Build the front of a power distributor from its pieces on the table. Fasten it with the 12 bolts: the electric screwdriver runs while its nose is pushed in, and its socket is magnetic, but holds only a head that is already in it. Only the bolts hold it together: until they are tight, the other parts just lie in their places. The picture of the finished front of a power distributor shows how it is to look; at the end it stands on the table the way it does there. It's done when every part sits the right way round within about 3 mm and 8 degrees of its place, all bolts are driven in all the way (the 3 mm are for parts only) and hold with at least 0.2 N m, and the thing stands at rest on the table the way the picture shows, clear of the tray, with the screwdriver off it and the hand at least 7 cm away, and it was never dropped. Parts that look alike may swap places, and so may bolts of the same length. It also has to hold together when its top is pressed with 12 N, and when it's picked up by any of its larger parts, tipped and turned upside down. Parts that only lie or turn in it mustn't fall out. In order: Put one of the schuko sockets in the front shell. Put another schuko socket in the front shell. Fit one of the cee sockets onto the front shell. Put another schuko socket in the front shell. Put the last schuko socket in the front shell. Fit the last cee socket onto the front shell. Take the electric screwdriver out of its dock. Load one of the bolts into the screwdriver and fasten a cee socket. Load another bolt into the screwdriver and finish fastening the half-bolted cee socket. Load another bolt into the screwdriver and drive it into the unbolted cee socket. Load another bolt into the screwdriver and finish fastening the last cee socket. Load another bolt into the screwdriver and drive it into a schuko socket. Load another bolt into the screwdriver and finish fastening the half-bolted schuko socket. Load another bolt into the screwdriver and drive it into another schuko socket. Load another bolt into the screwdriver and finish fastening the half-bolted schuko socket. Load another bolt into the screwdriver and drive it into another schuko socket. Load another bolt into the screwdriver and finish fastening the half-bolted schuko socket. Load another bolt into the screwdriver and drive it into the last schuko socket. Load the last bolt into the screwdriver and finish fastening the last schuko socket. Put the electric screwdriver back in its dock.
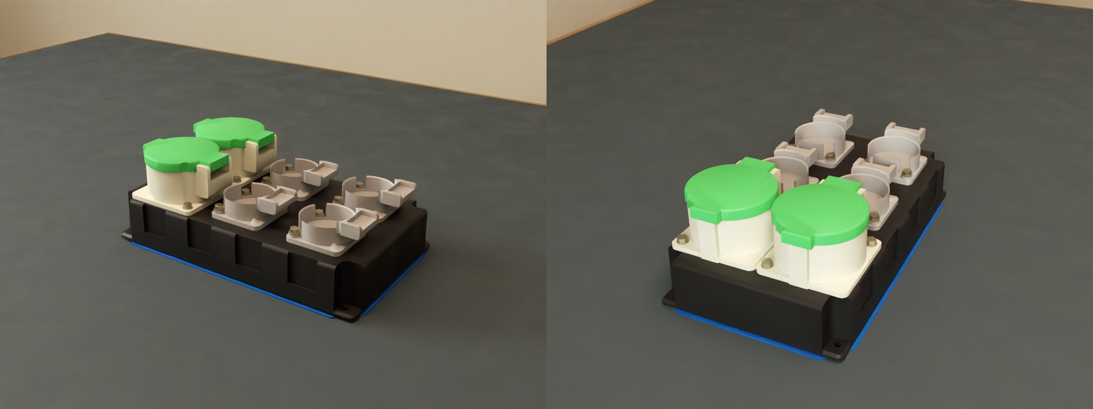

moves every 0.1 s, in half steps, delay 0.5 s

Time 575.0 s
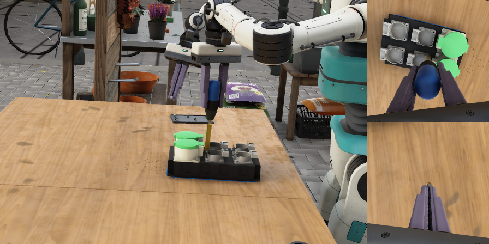C516 R498625736478591464404486523003e571522784 L526610659499600501406500465036e553553588

R518542590522484491500
R520544586522484491500
R526548574520486490500
R524542562514488493500
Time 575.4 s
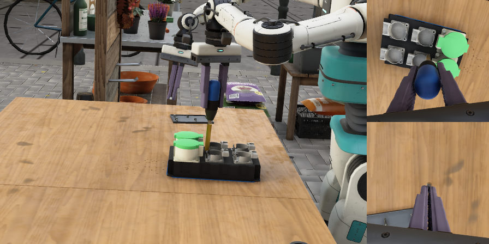C516 R498632759486596478401487508003e573532790 L526610659499600501406500465036e553553588

R525538550513490494500
R521530539511492495500e507520505
R516522523507494496500
R511512513
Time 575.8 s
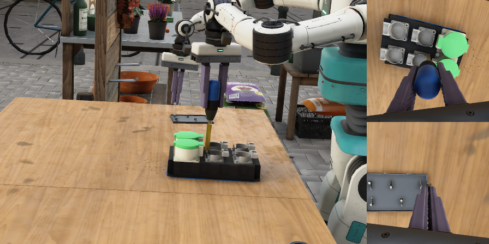C516 R502641779494600493400494494003e573541790 L526610659499600501406500465036e552553588

hold
R501502502
hold
hold
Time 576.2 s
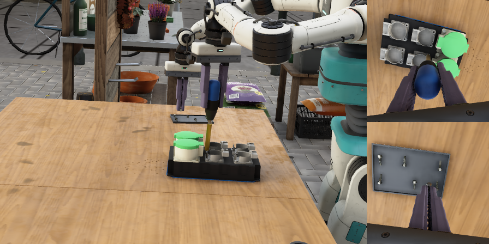C516 R507649791500600502401500486003e573545790 L526610659499600501406500465036e552553588

hold
hold
hold
hold
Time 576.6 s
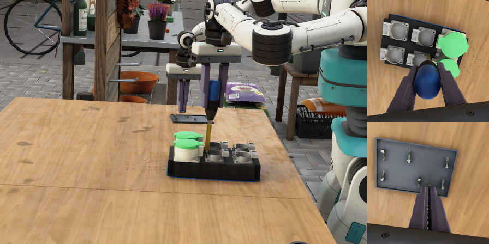C516 R508650793500600503401501485003e574546791 L526610659499600501406500465036e552554588

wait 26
L500502500
hold
hold
hold
hold
hold
hold
hold
hold
